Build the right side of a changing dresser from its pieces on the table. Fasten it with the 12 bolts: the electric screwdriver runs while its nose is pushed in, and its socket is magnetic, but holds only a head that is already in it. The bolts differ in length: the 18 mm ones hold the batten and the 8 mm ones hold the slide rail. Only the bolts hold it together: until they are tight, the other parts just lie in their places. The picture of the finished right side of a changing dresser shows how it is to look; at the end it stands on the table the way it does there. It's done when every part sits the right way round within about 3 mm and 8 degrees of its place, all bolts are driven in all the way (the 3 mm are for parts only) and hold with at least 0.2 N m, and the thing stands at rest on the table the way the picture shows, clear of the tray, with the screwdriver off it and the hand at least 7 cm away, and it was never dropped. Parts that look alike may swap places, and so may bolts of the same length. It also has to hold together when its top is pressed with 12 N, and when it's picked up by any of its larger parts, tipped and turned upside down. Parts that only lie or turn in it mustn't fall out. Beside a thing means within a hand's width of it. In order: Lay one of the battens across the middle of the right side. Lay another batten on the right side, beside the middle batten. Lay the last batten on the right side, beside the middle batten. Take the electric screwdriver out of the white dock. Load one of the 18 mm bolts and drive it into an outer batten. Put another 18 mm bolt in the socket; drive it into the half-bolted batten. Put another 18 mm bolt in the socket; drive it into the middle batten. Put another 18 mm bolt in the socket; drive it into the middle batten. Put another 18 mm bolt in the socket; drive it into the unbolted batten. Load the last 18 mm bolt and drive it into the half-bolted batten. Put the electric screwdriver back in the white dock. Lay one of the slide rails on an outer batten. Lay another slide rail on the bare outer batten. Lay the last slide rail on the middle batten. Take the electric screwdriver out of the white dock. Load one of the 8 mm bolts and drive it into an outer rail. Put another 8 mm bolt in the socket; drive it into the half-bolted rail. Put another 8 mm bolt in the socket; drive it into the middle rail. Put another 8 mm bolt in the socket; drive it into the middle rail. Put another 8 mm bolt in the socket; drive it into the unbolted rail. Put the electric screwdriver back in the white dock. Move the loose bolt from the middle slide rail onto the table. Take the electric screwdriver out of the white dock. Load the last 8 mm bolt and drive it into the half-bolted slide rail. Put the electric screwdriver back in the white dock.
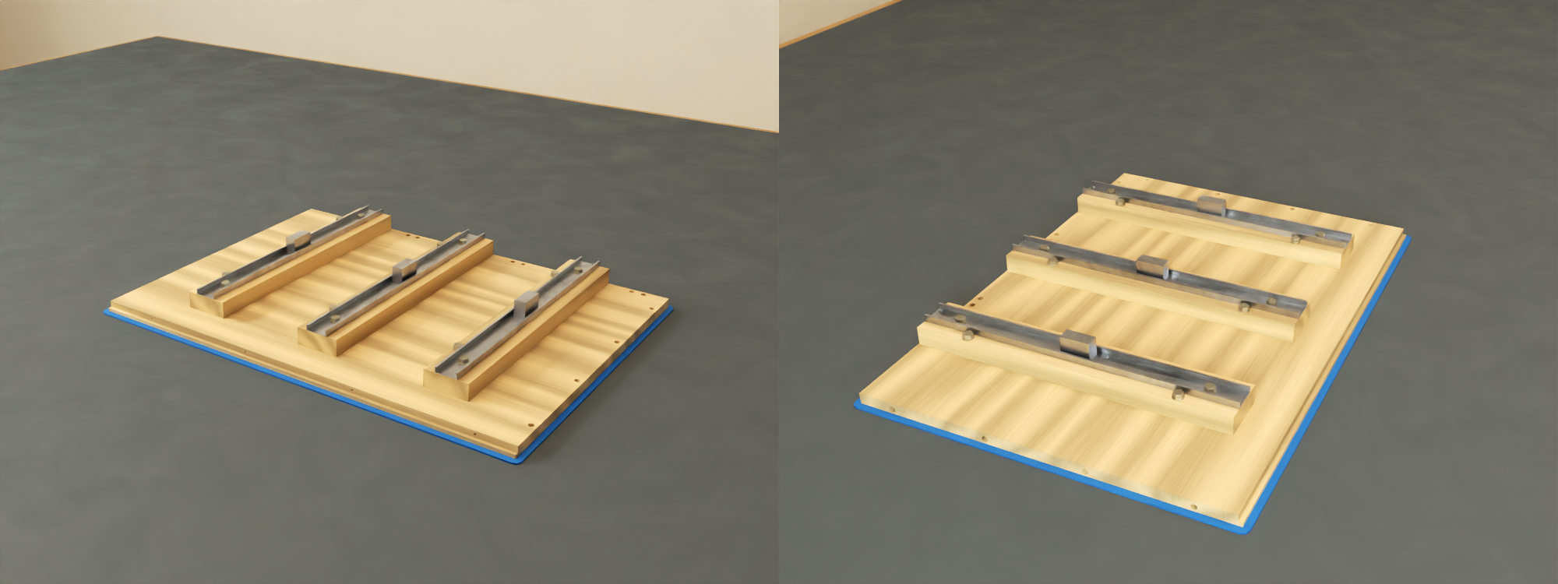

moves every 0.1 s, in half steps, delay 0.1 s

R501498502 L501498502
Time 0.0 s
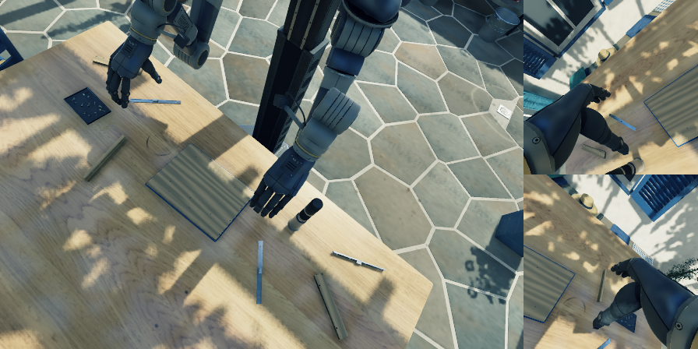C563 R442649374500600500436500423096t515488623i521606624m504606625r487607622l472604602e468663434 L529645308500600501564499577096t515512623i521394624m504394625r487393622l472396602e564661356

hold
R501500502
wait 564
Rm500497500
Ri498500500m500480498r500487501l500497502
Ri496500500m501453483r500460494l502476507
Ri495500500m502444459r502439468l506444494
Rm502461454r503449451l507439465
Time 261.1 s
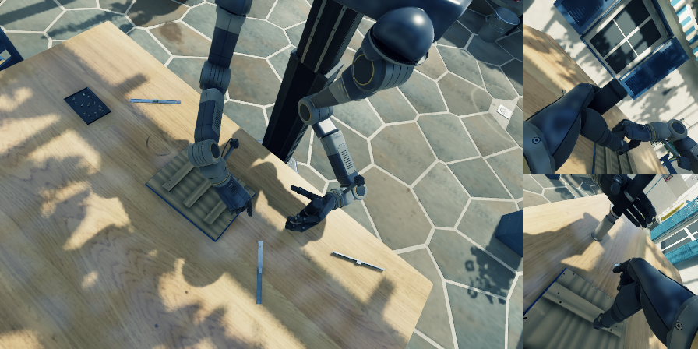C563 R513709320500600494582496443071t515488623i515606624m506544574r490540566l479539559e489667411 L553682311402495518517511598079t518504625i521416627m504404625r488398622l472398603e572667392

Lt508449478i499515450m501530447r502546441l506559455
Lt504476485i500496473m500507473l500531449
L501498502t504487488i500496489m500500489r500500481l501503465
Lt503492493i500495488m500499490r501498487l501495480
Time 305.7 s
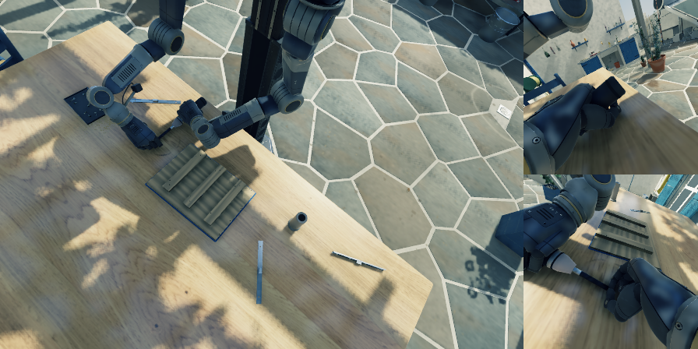C563 R438727383525595521569498428000t517538606i519553608m507544567r490542560l478540554e445668451 L467728421491586550562544435000t536435602i520465571m505466571r491471567l479472566e550671405

Rt500498500i500503500
hold
Lm501492486
Lt498493496
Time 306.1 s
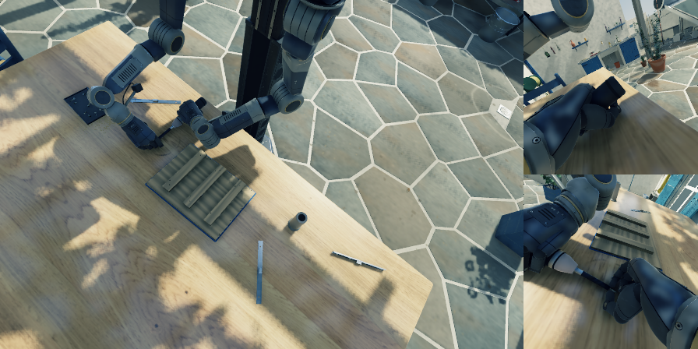C563 R438727383525595521569498428001t517535606i519558608m507544567r490542560l478540554e445668451 L466728421491586550562544435000t536435602i520465571m505466571r491471567l479472566e550671405

R501498502
R501496502
R501484502i500501500m500500502r500499502l501500501 L504496505
R501470502m500500504r500498503 L510492509
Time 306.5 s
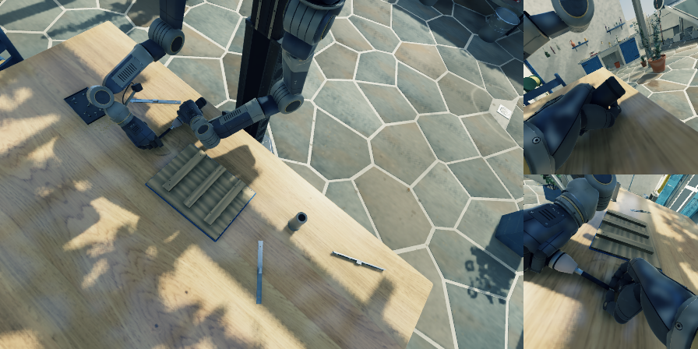C563 R438727383525595521569498428001t517535606i519558608m507544567r490542560l478540554e445668452 L466728421491586550562544435000t536435602i520465571m506466571r491471567l479472566e550671405

R503462501m500500505r500498503l500500502 L516486514m500492486r498488487
R503458501m500500505r500499503 L519476517
R501466502l500500502 L517470517
R501484502r500500503l501499503 L514466516
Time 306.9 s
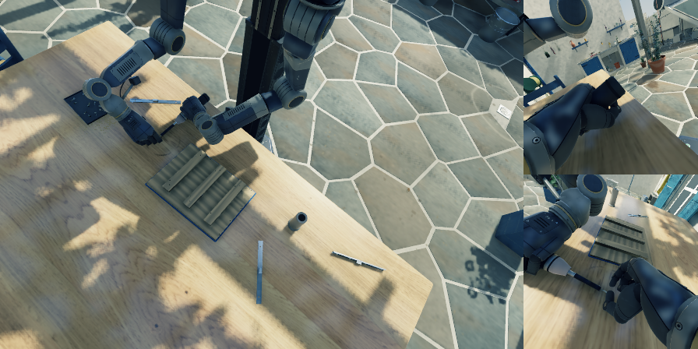C563 R438718383524595521569498428001t517535606i519559608m507543573r490540564l478540556e446668452 L470724424491586550562544435000t536435602i520465571m506466571r491471567l479472566e553671410

Rl501499503 L510474511
hold
hold
hold
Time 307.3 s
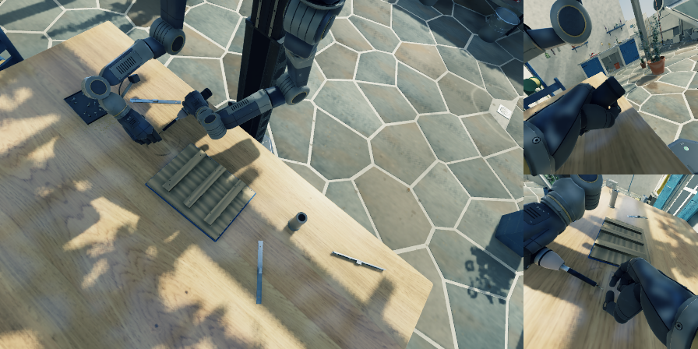C563 R438717383525595521569498428001t517535606i519559608m507544574r490540566l479539559e446668452 L471720426491586550562544435000t536435602i520465571m506466571r491471567l479472566e555670414

Lm499492486l499488478
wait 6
Lm500492486r499488488
hold
hold
hold
hold
hold
Ll500488478
Lm501492486
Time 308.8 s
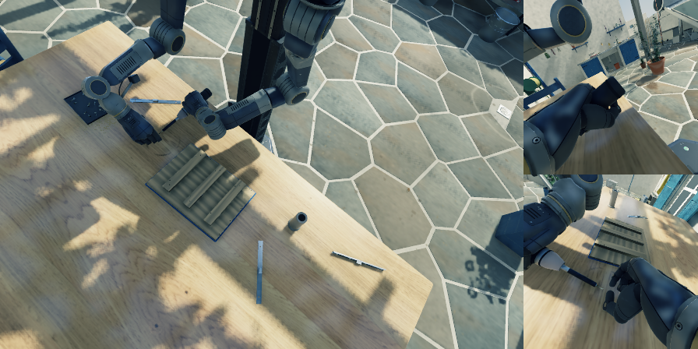C563 R438717383525595521569498428001t517535606i519559608m507544574r490540566l479539559e446668452 L471720426492586550562544435000t536435602i520465571m505466571r491471567l479472566e555670414

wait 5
Lm500492486
hold
hold
Ll499488479
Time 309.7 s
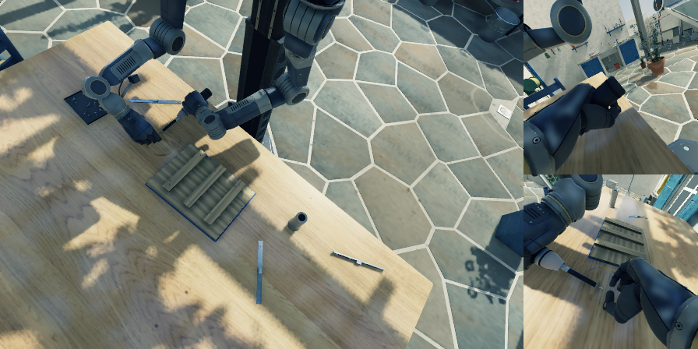C563 R438717383525595521569498428001t517535606i519559608m507544574r490540566l479539559e446668452 L471720426492586550562544435000t536435602i520465571m506466571r491471567l479472566e555670414

hold
hold
hold
Lm499492486
Lt497493496
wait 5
Lm500492486
hold
hold
hold
hold
Lt498493495
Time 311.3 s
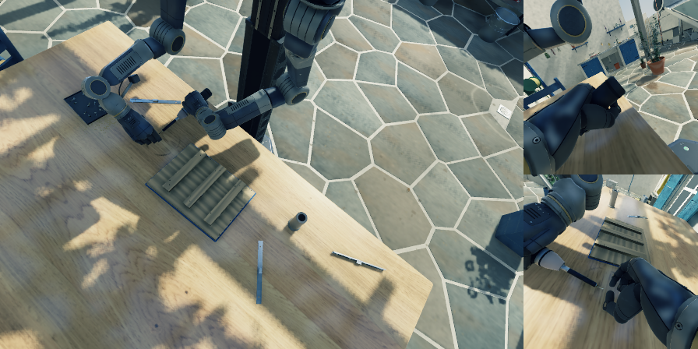C563 R438717383525595521569498428001t517535606i519559608m507544574r490540566l479539559e446668452 L471720426492586550562544435000t536435602i520465571m505466571r491471567l479472566e555670414

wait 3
Lm501492486r498488487
R499494504499500503500 L502488499500500500500
R496486508494500506500 L502476495502498499500
R490472514488500513500 L500458489508494497500
R484458521484500521500 L500438483517490494500
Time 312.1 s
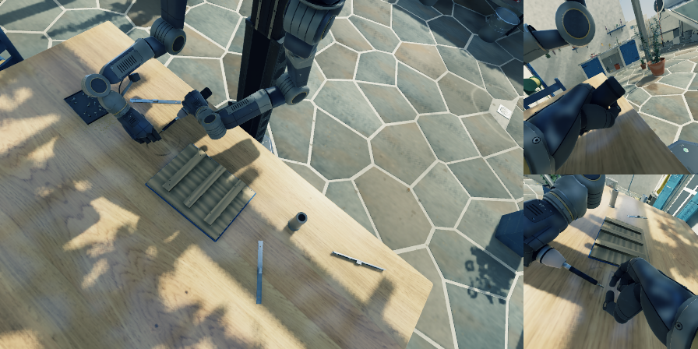C563 R437716384522596519569498428001t517535606i519559608m507544574r490540566l479539559e447669454 L471718425492585551563545436000t536434601i520465571m506466571r491471567l479472566e555670414

R481450524481500524500 L500422477524484491500t498493496r499488487l500488479
R481448524479500525500 L500414470530482489500m500492486
R484460521483500519500 L500412466534480488500
R490476514490500512500 L499412462536480487500
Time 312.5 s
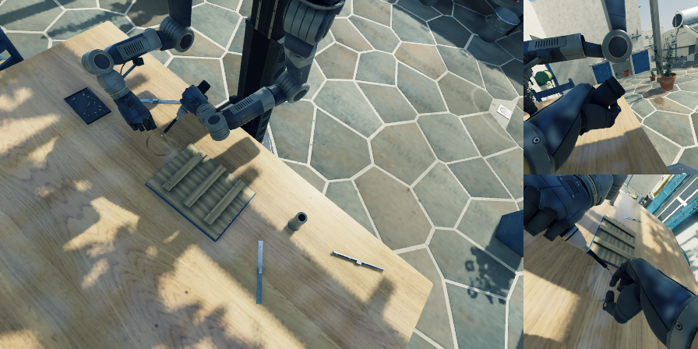C563 R432706388506600505569500428001t517535606i519559608m507544574r490540566l479539559e453671461 L471702421490575565572550453000t536434602i520465571m506466571r491471567l479472566e555669416

R494488506 L498414460538480486500t497493496
R499496503499500503500 L497416456536478487500
L498418454536478487500
L499420451538478486500
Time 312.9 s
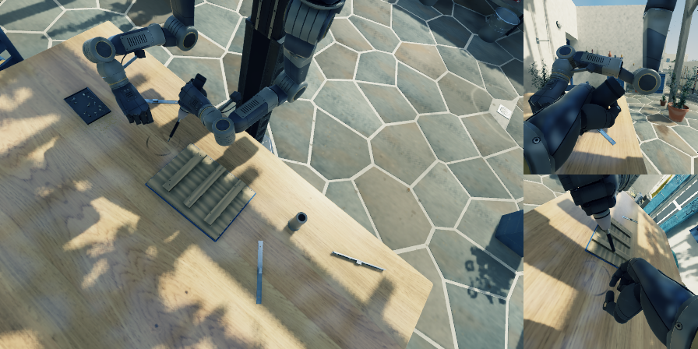C563 R430703390500600500569500428001t517535606i519559608m507544574r490540566l479539559e456671463 L470682412485555582583552481000t536435602i520465571m506466571r491471567l479472566e553669416

L499422445538476486500
L500426442540476488500m499492486
L500440436544476486500
L499454432545474484500
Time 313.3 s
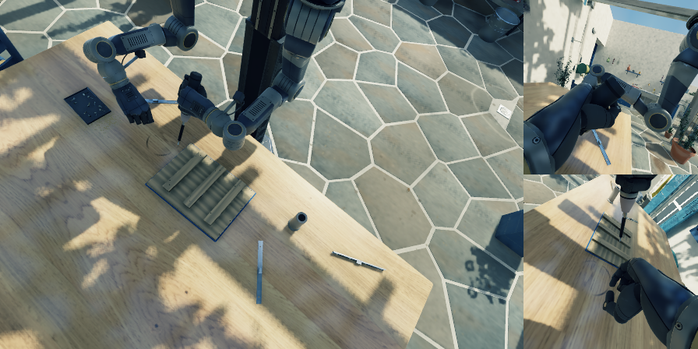C563 R430703390499600500569500428001t517535606i519559608m507544574r490540566l479539559e456671463 L469664400473530592589544512000t536435602i520465571m506466571r491471567l479472566e551670416

L498482435545472484500l499488479
L498514441543474484500t498494496
L500540458534480488500
L501552474520486491500r498488488
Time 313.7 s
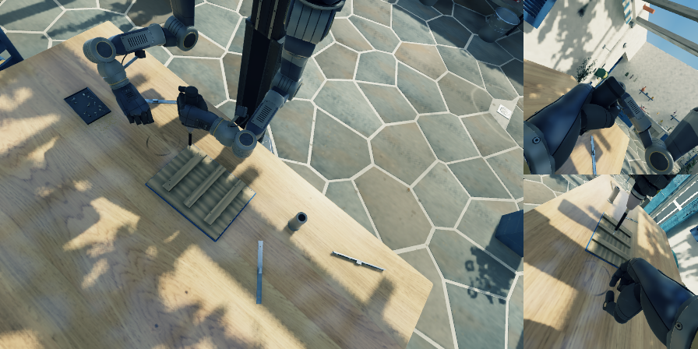C563 R430703390499600500569500428001t517535606i519559608m507544574r490540566l479539559e456671463 L468659385457501590588523542000t536435602i520465571m505466571r491471567l479472566e550669418

L500548489509492495500
L501536497m500492486
L500522500499500498500r499488488
L501512502
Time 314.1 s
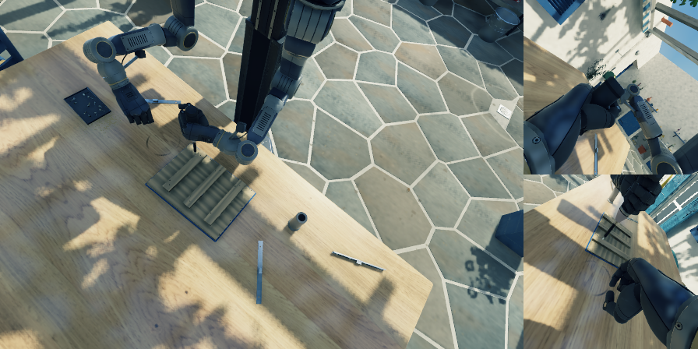C563 R430703390499600500569500428001t517535606i519559608m507544574r490540566l479539559e456671463 L468669381450493587585514550000t536435602i520465571m505466571r491471567l479472566e549669418

L501506504
hold
hold
L503498501497500499500
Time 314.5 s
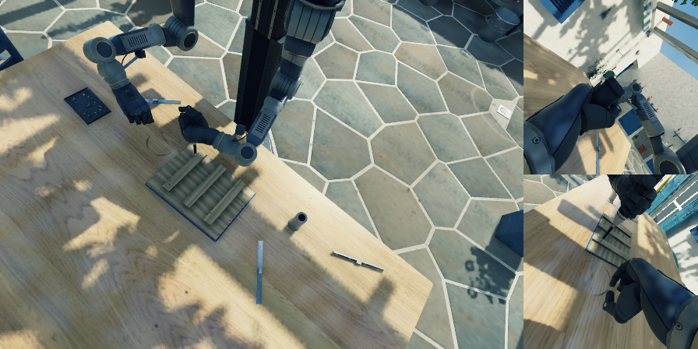C563 R430703390499600500569500428001t517535606i519559608m507544574r490540566l479539559e456671463 L468671381451493587586514550000t536435602i520465571m505466571r491471567l479472566e549669418

hold
Lm501492486
hold
hold
Lt497494497
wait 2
Lm500492486
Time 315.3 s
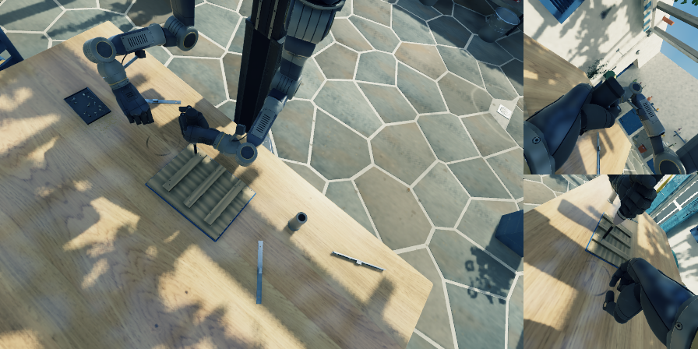C563 R430703390499600500569500428001t517535606i519559608m507544574r490540566l479539559e456671463 L468672381451493587586514550000t536435602i520465571m506466571r491471567l479472566e549669418

hold
hold
Li501492485
hold
hold
hold
hold
Li502492485m499492486
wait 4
Lt498494496
hold
Lm500492486
hold
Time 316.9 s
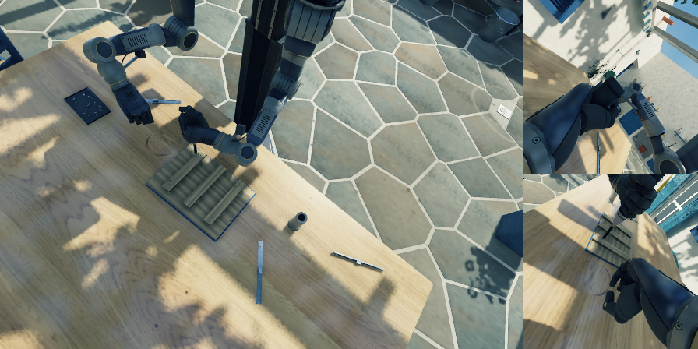C563 R430703390499600500569500428001t517535606i519559608m507544574r490540566l479539559e456671463 L468672381451493587586514550000t536435602i520464571m505466571r491471567l479472566e549669418

hold
hold
hold
hold
Lm501492486
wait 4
Li502492485
hold
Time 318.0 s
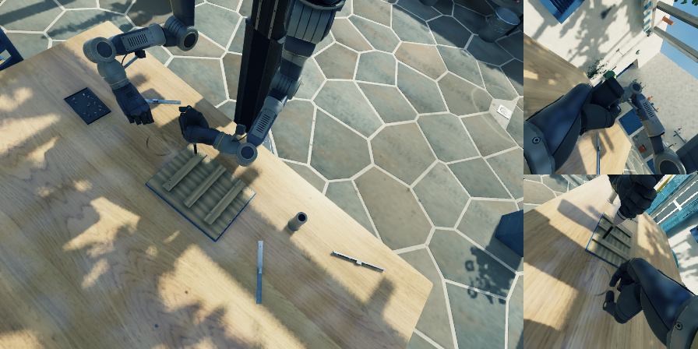C563 R430703390499600500569500428001t517535606i519559608m507544574r490540566l479539559e456671463 L468672381451493587586514550000t536435602i520464571m506466571r491471567l479472566e549669418

Lm500492486
hold
Lr498488488
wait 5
Lm499491486
Lr499488488
hold
hold
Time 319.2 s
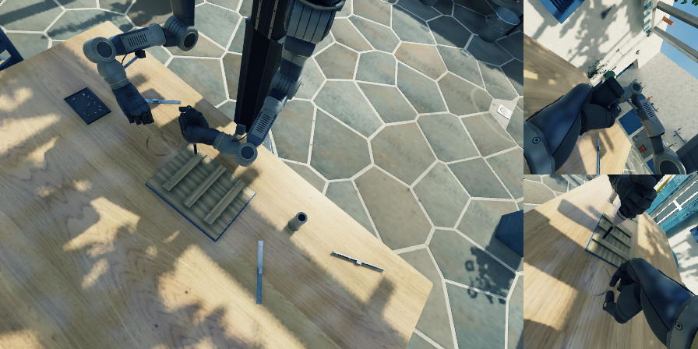C563 R430703390499600500569500428001t517535606i519559608m507544574r490540566l479539559e456671463 L468672381451493587586514550000t536435602i520464571m505466571r491471567l479472566e549669418

hold
hold
Lm500492486
hold
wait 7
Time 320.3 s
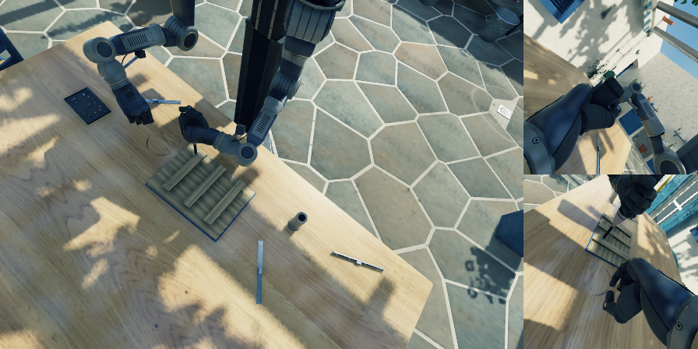C563 R430703390499600500569500428001t517535606i519559608m507544574r490540566l479539559e456671463 L468672381451493587586514550000t536435602i520464571m505466571r491471567l479472566e549669418

L501500502m501492486
L499502504
L499504504
L499504504
L501506504
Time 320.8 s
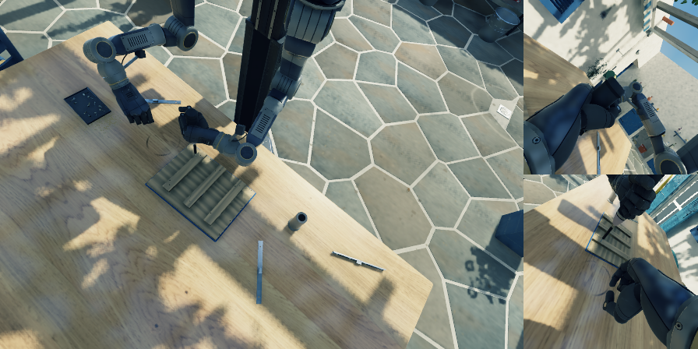C563 R430703390499600500569500428001t517535606i519559608m507544574r490540566l479539559e456671463 L467672381450493587586514550000t536435602i520464571m506466571r491471567l479472566e549669418

L501506504
L501504502
L501506502m500492486
Lt498495497
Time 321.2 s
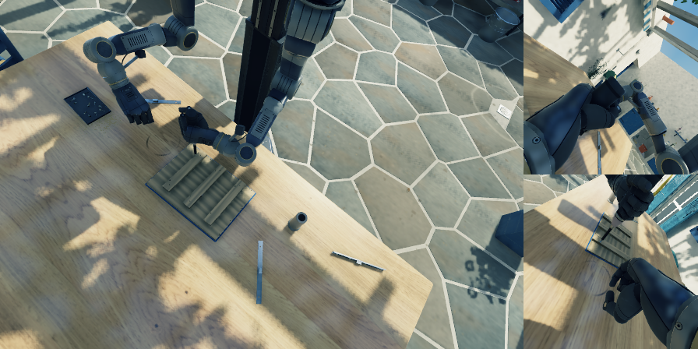C563 R430703390499600500569500428001t517535606i519559608m507544574r490540566l479539559e456671463 L467673382451494587586514550000t536435602i520464571m506466571r491471567l479472566e549669418

L500504500
L500506500
hold
L503500501
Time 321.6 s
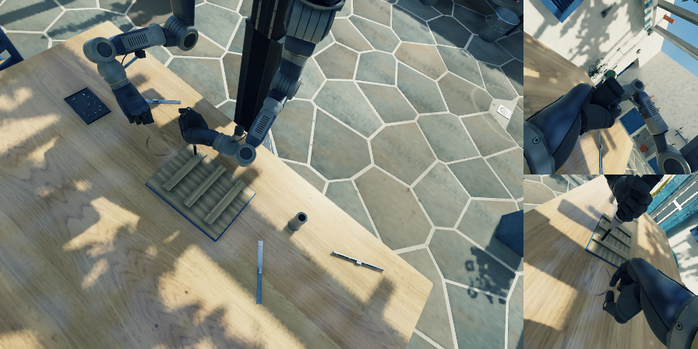C563 R430703390500600500569500428001t517535606i519559608m507544574r490540566l479539559e456671463 L467675382450494587586514550000t536435602i520465571m506466571r491471567l479472566e549669418

L503500501m499492486
L503500501
hold
hold
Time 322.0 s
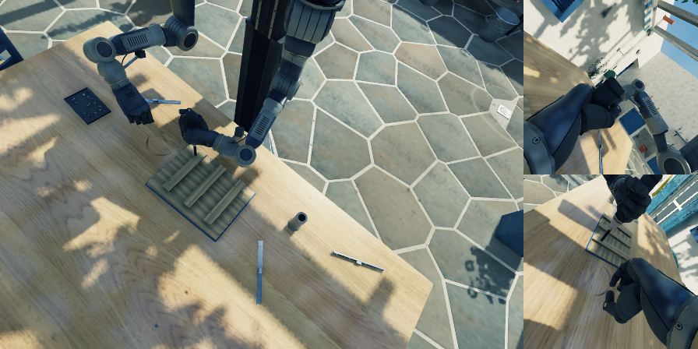C563 R430703390499600500569500428001t517535606i519559608m507544574r490540566l479539559e456671463 L467675382451494587586514550000t536435602i520465571m505466571r491471567l479472566e549669418

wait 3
L501502502
L501504502m500491486
L501506502
L501508502
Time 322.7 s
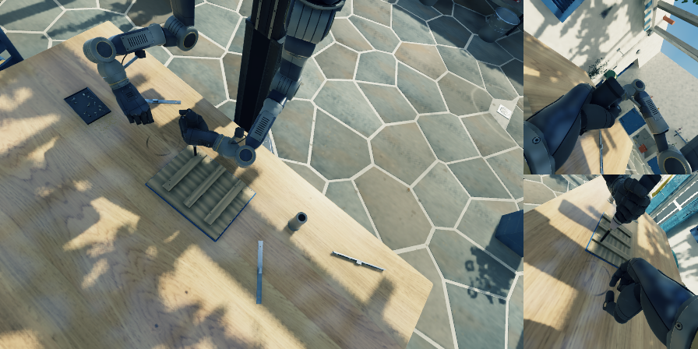C563 R430703390499600500569500428001t517535606i519559608m507544574r490540566l479539559e456671463 L467676382450493587586514550000t536435602i520465571m505466571r491471567l479472566e549669417

L501510502
L502510499
L502508499
Lt498494496
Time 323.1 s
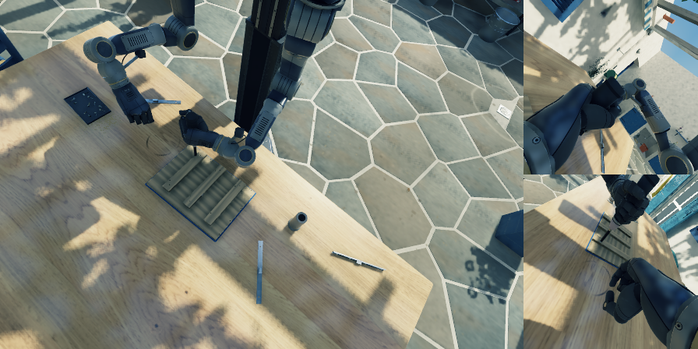C563 R430703390499600500569500428001t517535606i519559608m507544574r490540566l479539559e456671463 L467677382451494587586514550000t536435602i520464571m505466571r491471567l479472566e549669417

L502506499
Lm500492486
Lr498488488
L502506499
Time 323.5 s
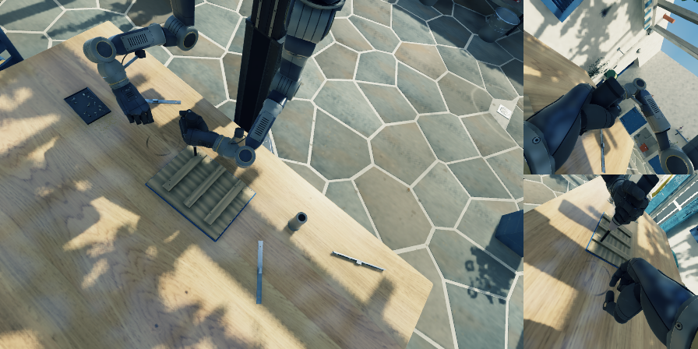C563 R430703390499600500569500428001t517535606i519559608m507544574r490540566l479539559e456671463 L467677382451495587586514550000t536435601i520465571m505466571r491471567l479472566e549670417

hold
L502506499
hold
L502506499t498495497
